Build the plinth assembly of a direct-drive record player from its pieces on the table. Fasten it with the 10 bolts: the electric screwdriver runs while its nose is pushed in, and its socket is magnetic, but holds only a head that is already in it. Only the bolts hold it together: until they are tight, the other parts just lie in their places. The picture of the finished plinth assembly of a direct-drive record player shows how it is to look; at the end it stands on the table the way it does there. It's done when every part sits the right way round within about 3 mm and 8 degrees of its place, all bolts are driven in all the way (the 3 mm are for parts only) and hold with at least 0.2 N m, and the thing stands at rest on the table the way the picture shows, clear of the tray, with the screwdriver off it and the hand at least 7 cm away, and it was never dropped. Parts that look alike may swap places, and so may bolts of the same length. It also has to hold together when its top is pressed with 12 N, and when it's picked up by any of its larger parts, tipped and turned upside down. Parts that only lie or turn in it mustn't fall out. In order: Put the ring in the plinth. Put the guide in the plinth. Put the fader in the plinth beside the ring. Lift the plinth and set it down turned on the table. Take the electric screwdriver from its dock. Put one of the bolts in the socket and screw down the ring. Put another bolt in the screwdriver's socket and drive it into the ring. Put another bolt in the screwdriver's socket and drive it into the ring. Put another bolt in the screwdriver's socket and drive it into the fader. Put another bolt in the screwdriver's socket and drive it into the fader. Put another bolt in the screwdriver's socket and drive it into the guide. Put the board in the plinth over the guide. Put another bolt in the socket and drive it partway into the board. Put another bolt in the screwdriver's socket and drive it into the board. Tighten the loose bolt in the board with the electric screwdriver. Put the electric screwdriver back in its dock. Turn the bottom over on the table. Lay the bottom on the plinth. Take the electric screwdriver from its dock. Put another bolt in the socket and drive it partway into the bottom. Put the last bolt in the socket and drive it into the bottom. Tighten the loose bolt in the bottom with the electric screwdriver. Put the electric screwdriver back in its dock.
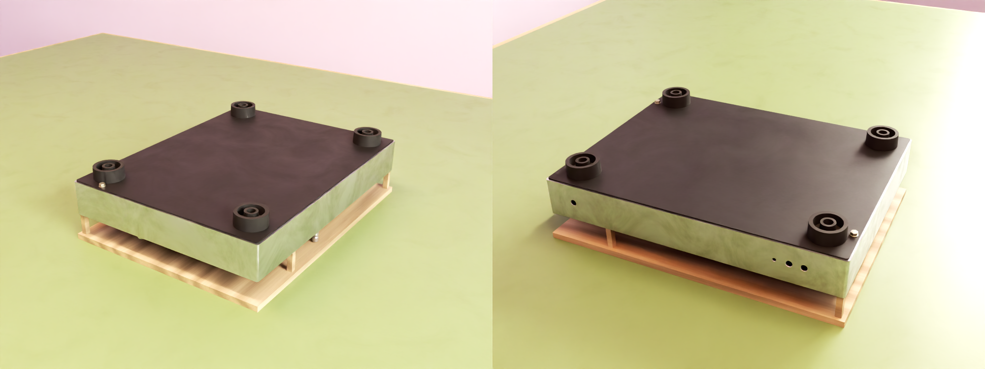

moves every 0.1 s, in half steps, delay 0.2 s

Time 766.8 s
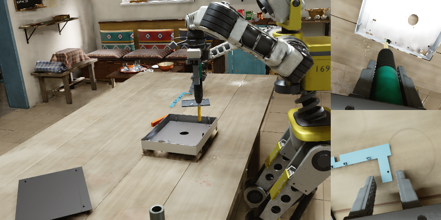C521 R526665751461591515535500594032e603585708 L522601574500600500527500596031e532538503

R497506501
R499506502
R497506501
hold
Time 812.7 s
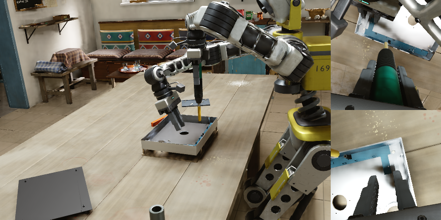C521 R504641565537592484460501408024e539584619 L522601574500600500527500596031e532537503

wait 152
R498500513502506501500
R495498529506516501500
R493496548509524500500
R491498560512530499500
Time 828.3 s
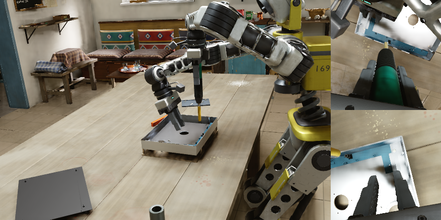C521 R504641566536592484457502410024e538585620 L522601574500600500527500596031e532537503

R490500566514534498500
R492502567514536498500
R492502567514536498500
R492500567514534498496
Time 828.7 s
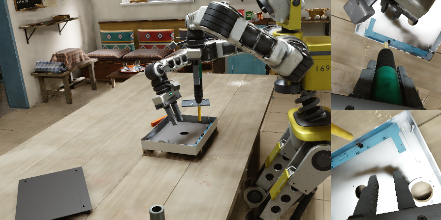C521 R502640579533593485437510423024e537584633 L522601574500600500527500596031e532537503

R494500564513534500500
R494500564513534500500
R496500564512534499500
R497500565512534499500
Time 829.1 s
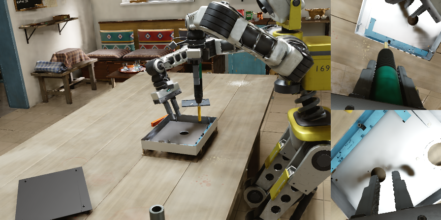C521 R500641595529595486418518446020e538582649 L522601574500600500527500596031e532537503

R500500564512536499500
R501502563512536499500
R501504563512534499500
R502504561512534499496
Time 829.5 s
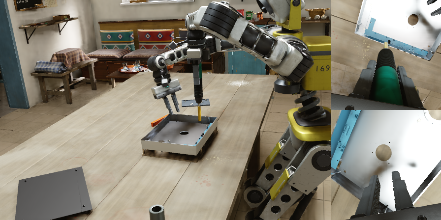C521 R500641609526596487407522472020e542581661 L522601574500600500527500596031e532537503

R503502559512536499500e518486540
R504504557512536499500 Le501502498
R505506558511536501500e521492539
R509508560511536501500 Le503506499
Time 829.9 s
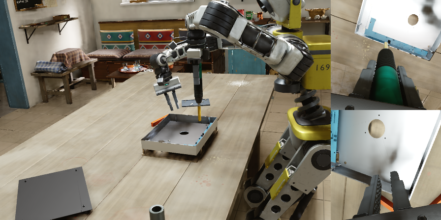C521 R500641622524597489403524500016e546579670 L522601574500600500527500596031e532537503

R508504562511536501500e525490541
R512508563510534498500
R510502562509534500500
R513510562509536500500
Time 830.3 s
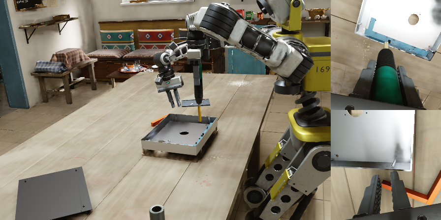C521 R502643634521597490406523525016e550579677 L522601574500600500527500596031e532538503

R513510560509536500500
R516508559509536500500
R519506558508536502500
R519508558508536502500
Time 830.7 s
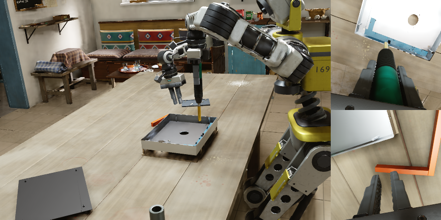C521 R506645649518598491418520554016e558578687 L522601574500600500527500596031e532538503

R518508560508536502500
R519508558508536502500
R521508557508536502500
R521510557508536502500
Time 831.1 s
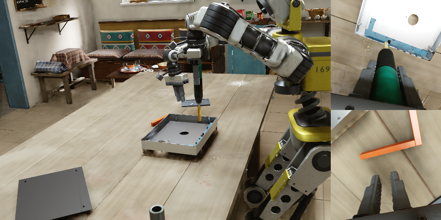C521 R509646660515599492433516573016e564578692 L522601574500600500527500596031e532538503

R521510557506536501500
R523510558506538501500e538494523
R526510557505538503500
R529512556505536503500
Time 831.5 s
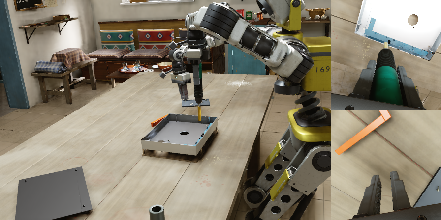C521 R515649674512599494459510591016e575577699 L522601574500600500527500596031e532538503

R530514557505536503500
R529510556505536503495
R531510555505536503500
R534512554505536503500
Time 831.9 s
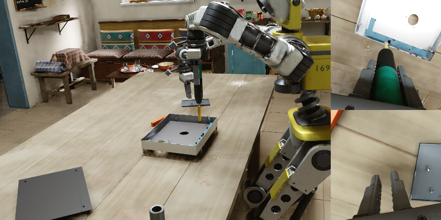C521 R520651685508600495482506598014e582577703 L522601574500600500527500596031e532537503

R537514551504538502500
R539514552504538502500
R539514552505536504500
R539516552505536504500
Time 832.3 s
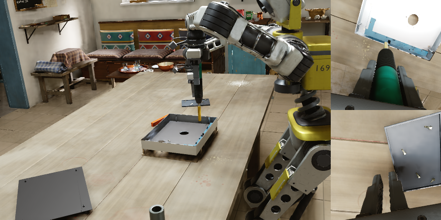C521 R529654698505600497514502599011e595578707 L522601574500600500527500596031e532537503

R539516552503536504500
R538516556503536504500
R537514553503536504500
R535516548504532502500
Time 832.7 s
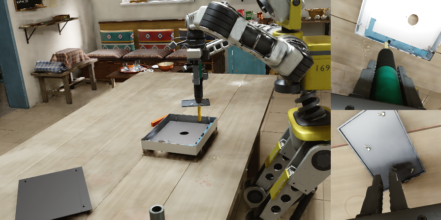C521 R537658709501600498540501592011e605579708 L522601574500600500527500596031e532537503

R522516533504522502500
R510518516502510501500
R502514505
R500506500
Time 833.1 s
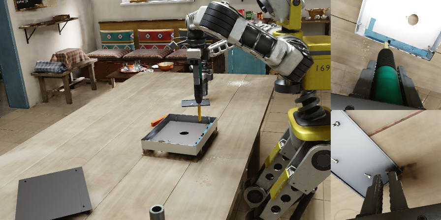C521 R542661716500600500555500583011e609579708 L522601574500600500527500596031e532537503

R501500498500500500500
R500500500
hold
hold
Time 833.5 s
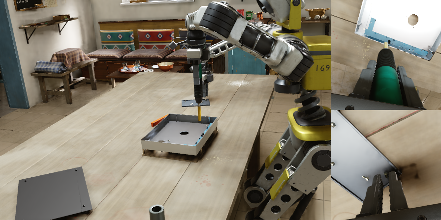C521 R542662716500600500556500583011e609579708 L522601574500600500527500596031e532537503

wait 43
R501506498
R501512498
R500514500
R500514500
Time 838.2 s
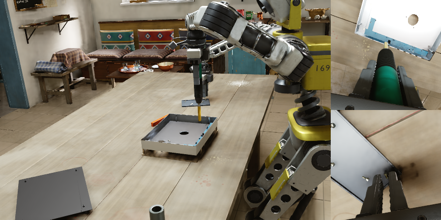C521 R542663716500600500555500583011e608580708 L522601574500600500527500596031e532537503

R500512500
R498510499
R498508499
R500508500
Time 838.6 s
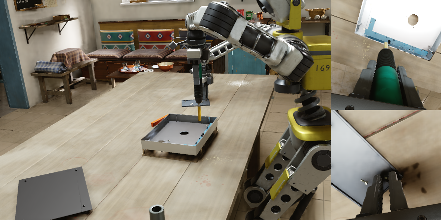C521 R542666716500600500555500583011e607580708 L522601574500600500527500596031e532537503

R502506501
R501506498
hold
R501506498498500499489
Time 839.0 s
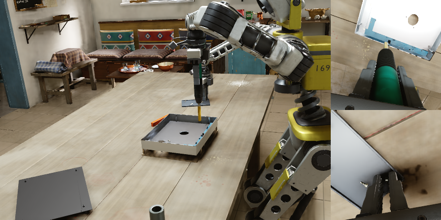C521 R542667716500600501556500583011e607580708 L522601574500600500527500596031e532537503

hold
hold
R500506496
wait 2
R500502496
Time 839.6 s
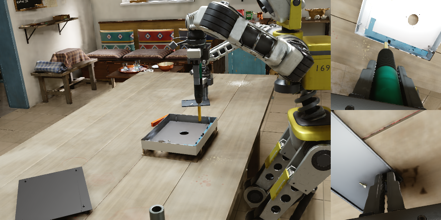C521 R542667717500600501556499583006e607581708 L522601574500600500527500596031e532537503

R498492495498494499500
R498486495498486499500
R497490496500476500500
R496496498499468502500
R495498497500466500500
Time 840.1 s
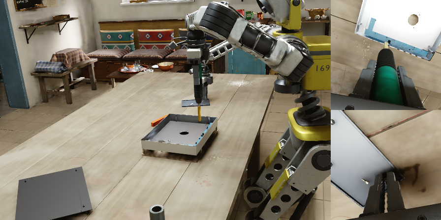C521 R542665716501600500547500588006e607580708 L522601574500600500527500596031e532537503

R495498497500466500500
R495500497500466500500
R495500497500466500500
R495500497500466500500
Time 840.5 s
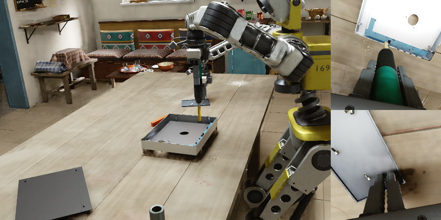C521 R541665715500600500526500597006e606580708 L522601574500600500527500596031e532537503

R495502497500470500500
R496508498500478500500
R498512499500486500500
R500512500
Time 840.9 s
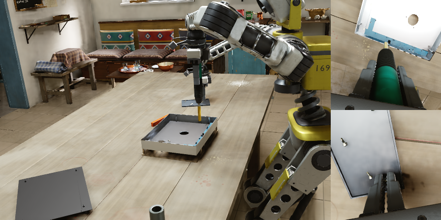C521 R539665715500600500501500600006e605581708 L522601574500600500527500596031e532537503

R500510500500500500514
R500506500500500500505
hold
hold
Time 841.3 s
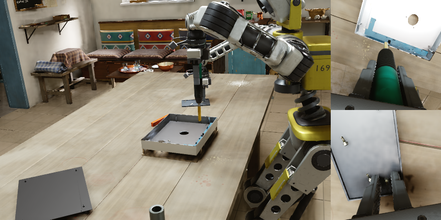C521 R539668715501600500498500600012e604581708 L522601574500600500527500596031e532537503

hold
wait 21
R500492500
R499476502
R505466503501500498503
